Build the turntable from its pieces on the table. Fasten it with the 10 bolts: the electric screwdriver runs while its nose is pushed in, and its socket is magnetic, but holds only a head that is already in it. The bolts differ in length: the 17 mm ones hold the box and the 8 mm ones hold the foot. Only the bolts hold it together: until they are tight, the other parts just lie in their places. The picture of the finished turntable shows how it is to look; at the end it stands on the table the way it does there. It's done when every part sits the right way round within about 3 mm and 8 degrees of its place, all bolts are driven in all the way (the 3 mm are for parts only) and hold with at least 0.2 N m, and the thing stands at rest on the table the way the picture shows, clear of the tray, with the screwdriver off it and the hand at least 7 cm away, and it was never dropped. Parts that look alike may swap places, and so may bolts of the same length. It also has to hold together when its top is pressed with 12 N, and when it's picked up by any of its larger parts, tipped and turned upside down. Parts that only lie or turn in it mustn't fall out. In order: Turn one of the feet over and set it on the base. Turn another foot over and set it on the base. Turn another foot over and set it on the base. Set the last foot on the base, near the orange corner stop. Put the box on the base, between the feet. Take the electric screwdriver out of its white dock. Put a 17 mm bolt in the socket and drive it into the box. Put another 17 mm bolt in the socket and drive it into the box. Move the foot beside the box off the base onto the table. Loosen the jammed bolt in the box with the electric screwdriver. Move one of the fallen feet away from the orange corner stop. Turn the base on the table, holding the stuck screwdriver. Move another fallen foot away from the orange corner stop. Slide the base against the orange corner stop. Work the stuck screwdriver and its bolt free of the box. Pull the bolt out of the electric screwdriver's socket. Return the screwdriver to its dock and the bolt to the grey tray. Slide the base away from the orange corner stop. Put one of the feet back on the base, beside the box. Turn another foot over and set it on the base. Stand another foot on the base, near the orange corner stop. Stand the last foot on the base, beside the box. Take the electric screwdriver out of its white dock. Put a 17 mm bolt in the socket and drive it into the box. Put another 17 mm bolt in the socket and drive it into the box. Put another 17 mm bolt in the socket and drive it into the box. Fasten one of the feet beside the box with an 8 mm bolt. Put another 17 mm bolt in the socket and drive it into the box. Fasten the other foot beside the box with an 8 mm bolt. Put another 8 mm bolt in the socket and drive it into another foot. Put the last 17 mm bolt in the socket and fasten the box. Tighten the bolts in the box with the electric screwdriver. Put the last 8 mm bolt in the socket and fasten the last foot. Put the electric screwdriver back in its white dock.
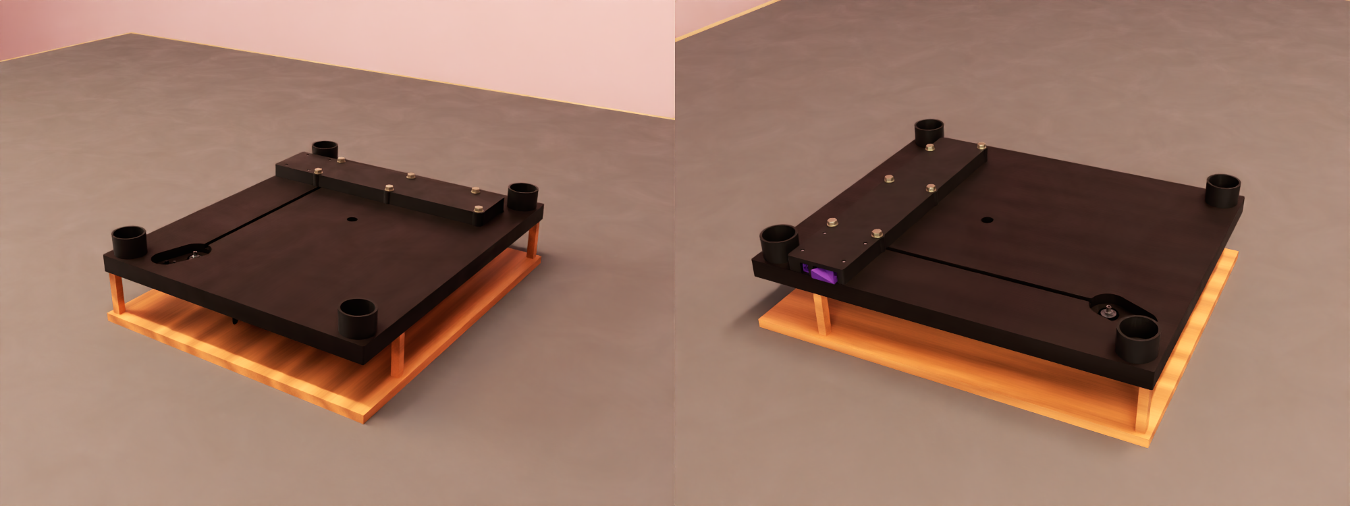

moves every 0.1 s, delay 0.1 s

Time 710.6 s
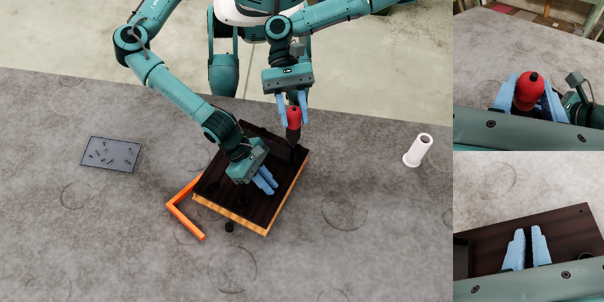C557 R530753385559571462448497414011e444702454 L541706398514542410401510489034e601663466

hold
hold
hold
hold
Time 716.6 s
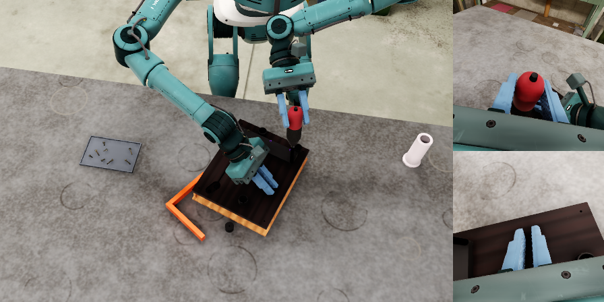C557 R530753385559571462448497414011e444702454 L541705398515542411401509488034e601663466

L493500499
L494500499501500498500
L495500500
L497500500
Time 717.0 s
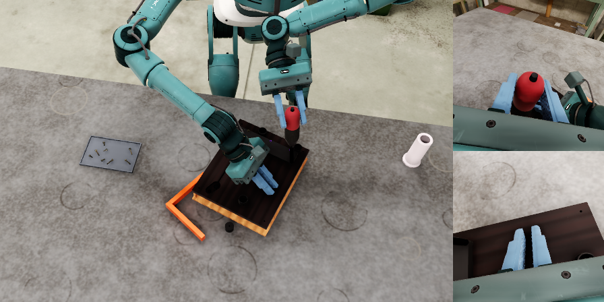C557 R530753385559571462448497414011e444702454 L540705397517542411402512488034e598663466

L500500500501501501500
L503500500501501502500
L504500500
L505500500501500501500
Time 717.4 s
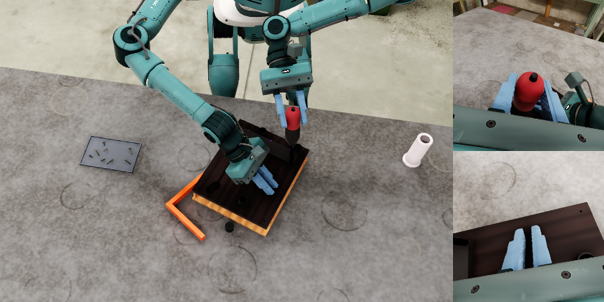C557 R530753385559571462448497414011e444702454 L541705398515542411401510488034e601663466

hold
L501500500
L497500500501500498500
L495500500
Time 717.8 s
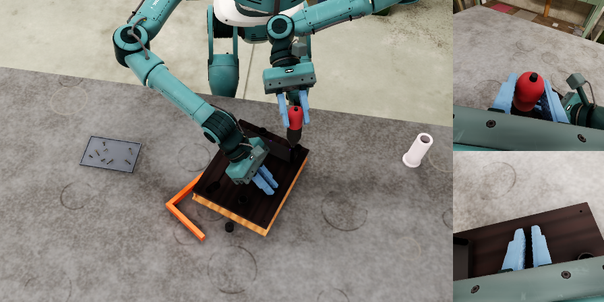C557 R530753385559571462448497414011e444702454 L541705398514542410401509488034e601663466

L498500499
Le499496502
hold
L500499500
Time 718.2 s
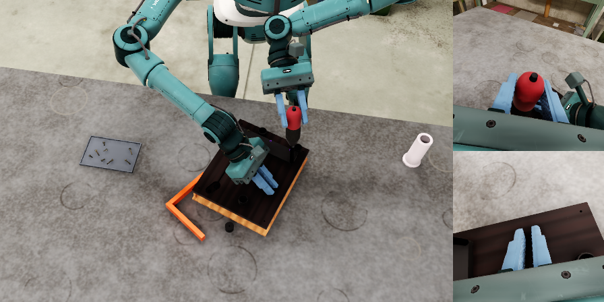C557 R530753385559571462448497414011e444702454 L541705398515542411401510488034e600663466

hold
hold
hold
hold
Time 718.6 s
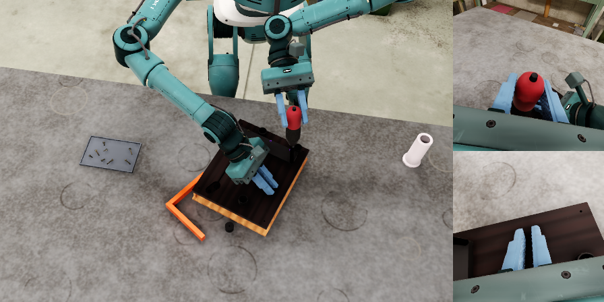C557 R530753385559571462448497414011e444702454 L541705398515542410401510488034e600662467

hold
hold
hold
hold
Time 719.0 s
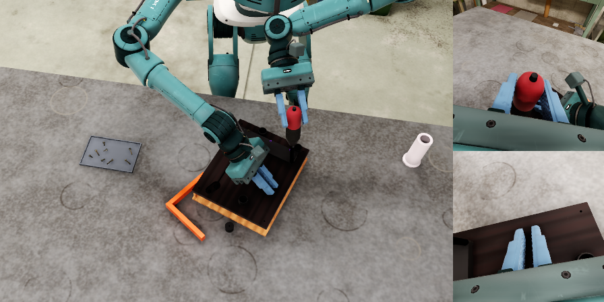C557 R530753385559571462448497414011e444702454 L541705398515542410401510488034e600663467

hold
hold
hold
hold
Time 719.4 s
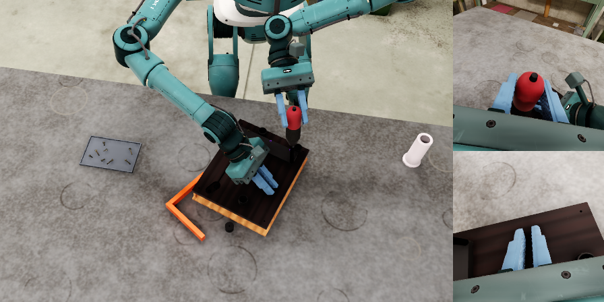C557 R530753385559571462448497414011e444702454 L541705398515542410401510488034e600663467

hold
hold
hold
hold
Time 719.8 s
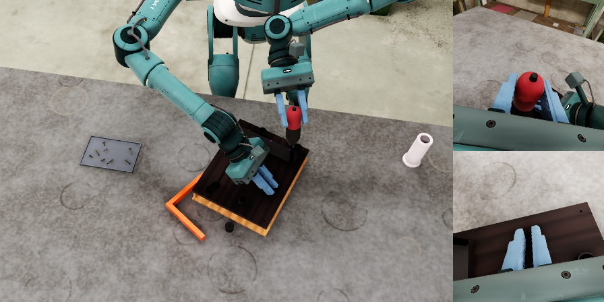C557 R530753385559571462448497414011e444702454 L541705398515542411401510488034e600663467

hold
hold
hold
hold
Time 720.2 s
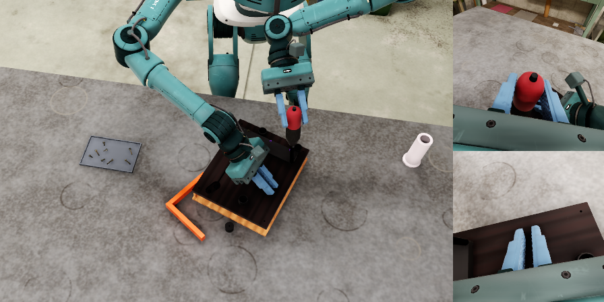C557 R530753385559571462448497414011e444702454 L541705398515542411401510488034e600663467

hold
hold
hold
hold
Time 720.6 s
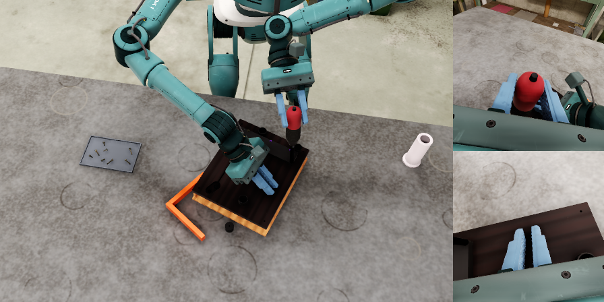C557 R530753385559571462448497414011e444702454 L541705398515542411401510488034e600663467

hold
hold
hold
hold
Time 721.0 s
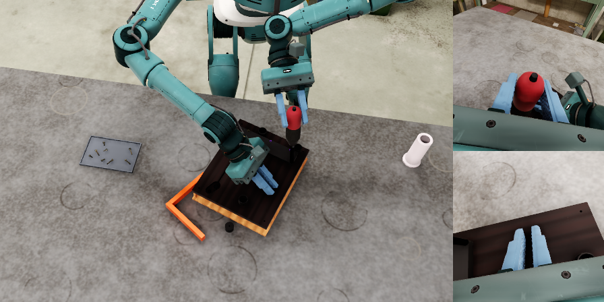C557 R530753385559571462448497414011e444702454 L541705398515542411401510488034e600663467

hold
hold
hold
hold
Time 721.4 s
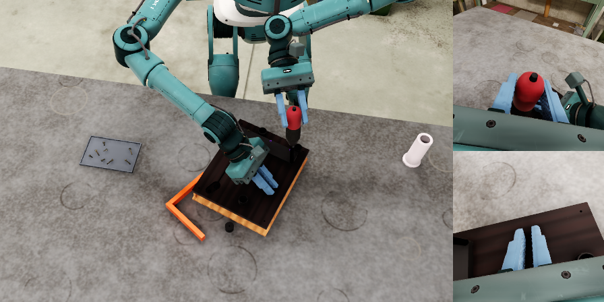C557 R530753385559571462448497414011e444702454 L541705398515542411401510488034e600663467

hold
hold
hold
hold
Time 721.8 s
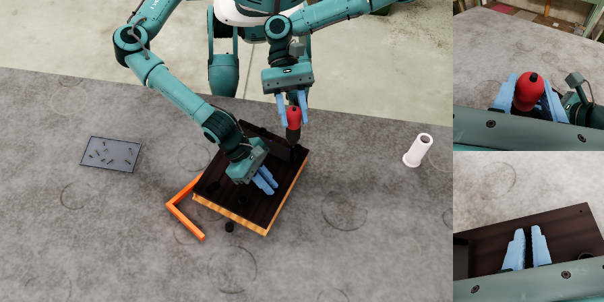C557 R530753385559571462448497414011e444702454 L541705398515542411401510488034e600663467

hold
hold
hold
hold
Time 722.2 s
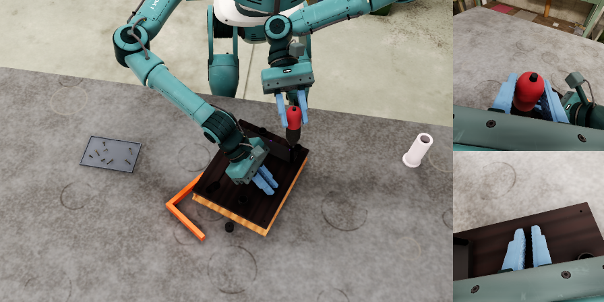C557 R530753385559571462448497414011e444702454 L541705398515542411401510488034e600663467

hold
hold
hold
hold
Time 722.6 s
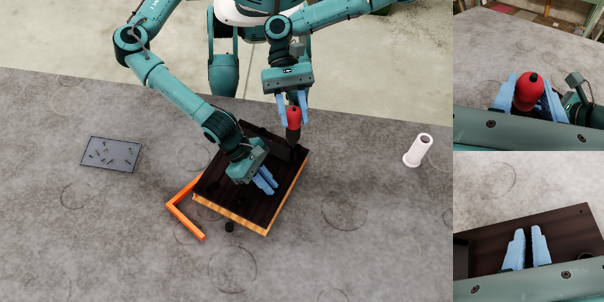C557 R530753385559571462448497414011e444702454 L541705398515542411401510488034e600663467

hold
hold
hold
hold
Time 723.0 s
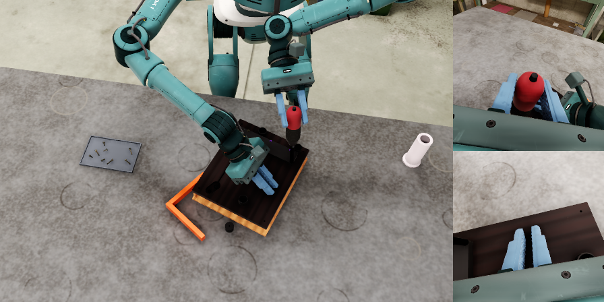C557 R530753385559571462448497414011e444702454 L541705398515542411401510488034e600663467

hold
hold
hold
hold
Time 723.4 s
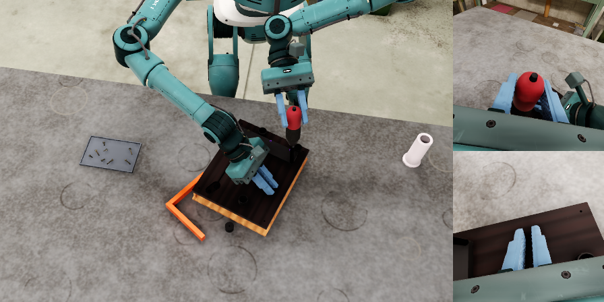C557 R530753385559571462448497414011e444702454 L541705398515542411401510488034e600663467

hold
hold
hold
L500500500
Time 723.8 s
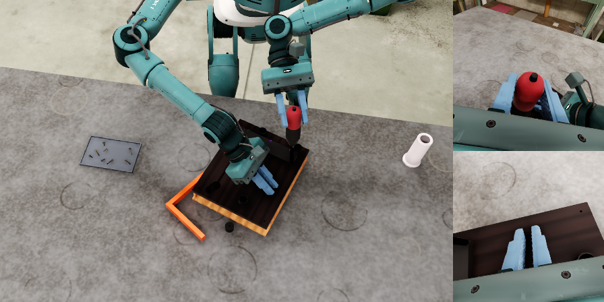C557 R530753385559571462448497414011e444702454 L541705398515542411401510488034e600663467

hold
hold
hold
L500501499
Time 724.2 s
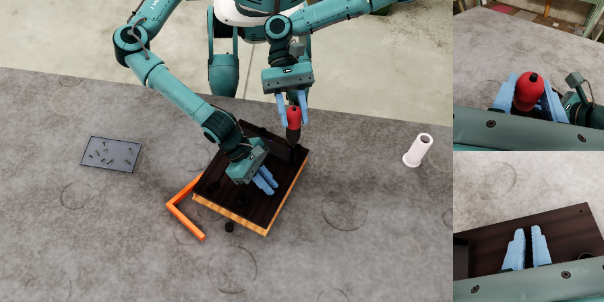C557 R530753385559571462448497414011e444702454 L541705398515542410401510488034e600663467

L499501499500500500500
hold
hold
hold
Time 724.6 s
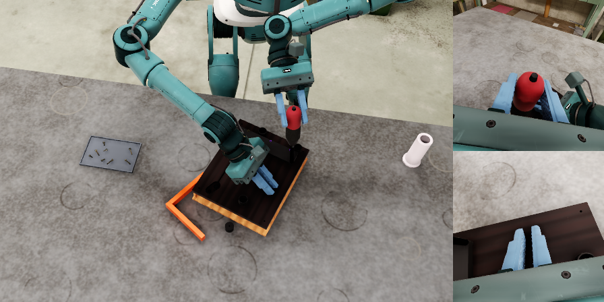C557 R530753385559571462448497414011e444702454 L541705398515542410401510488034e600663467

hold
hold
hold
hold
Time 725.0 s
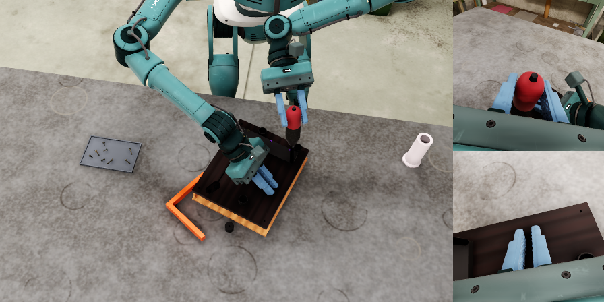C557 R530753385559571462448497414011e444702454 L541705398515542410401510488034e600663467

hold
hold
hold
hold
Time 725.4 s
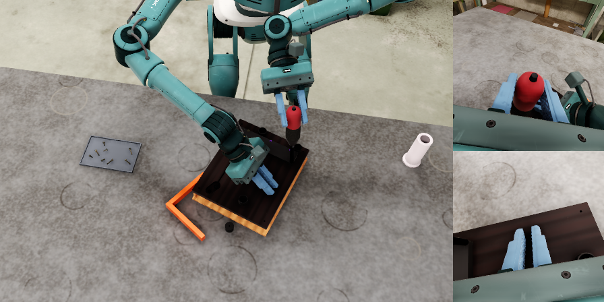C557 R530753385559571462448497414011e444702454 L541705398515542410401510488034e600663467

hold
hold
hold
hold
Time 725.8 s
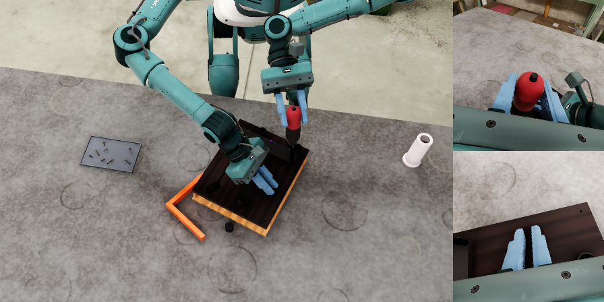C557 R530753385559571462448497414011e444702454 L541705398515542410401510488034e600663467

hold
hold
hold
R499515502
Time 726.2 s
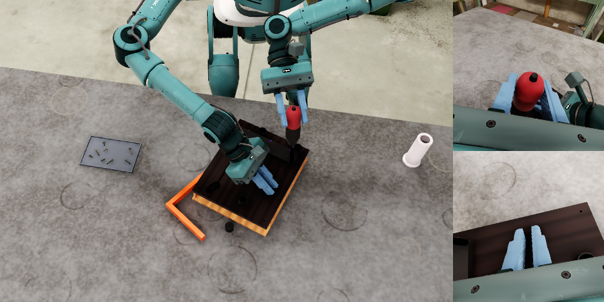C557 R530753385559571462448497414011e444702454 L541705398515542410401510488034e600663467

R499511501502500502500
R499507501501500501500
R499503500
R499496500
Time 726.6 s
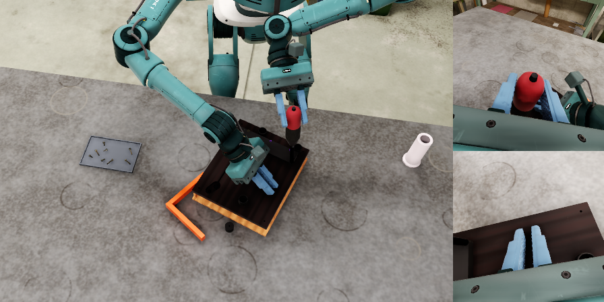C557 R530753385560571462448498414011e444702454 L541705398515542411401510488034e600662467

R498489501500500500500
R492486507500500500500
R483490515e480488510
R474494522501499501500 Le500501500
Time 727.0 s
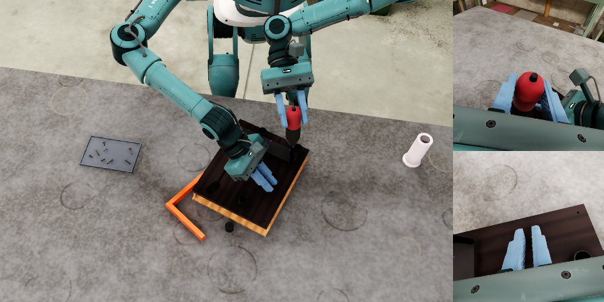C557 R528749387559572463448498414011e439698457 L541705398515542411401510488034e600662466

R470497526e468494520
R468501527501499501500 Le501503501
R470500525501499501500e471495522
R476507520
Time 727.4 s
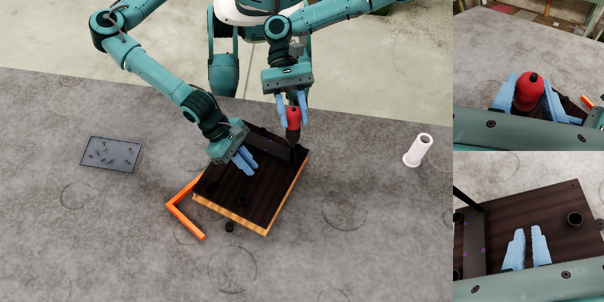C557 R516747397559572463449497414011e428697464 L541705398515542411401510488034e600662466

R486509510
R494514504501499501500
R499510501
R501506500
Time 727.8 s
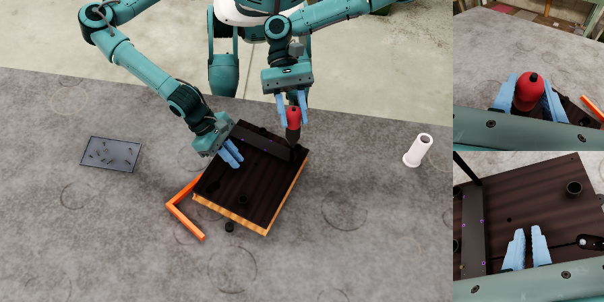C557 R509751403558573465450498413011e422698469 L541705398515542411401510488034e600662467

R500505499
R500506499
R500506500
R500507500
